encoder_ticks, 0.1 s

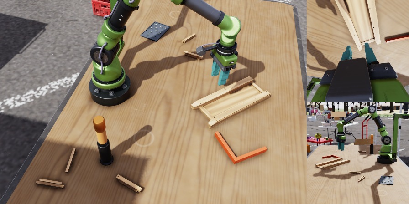R joints 1 22 9 98 -23 70 -45, 421 43 143, 0 0 -100, 57 -82 0, 42. Camera 374 -795 888, -16 65 -74, 97 24 1
2060,2300,2147,3166,1781,2849,1537,42

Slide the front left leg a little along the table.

2040,2364,2161,3168,1787,2764,1542,42
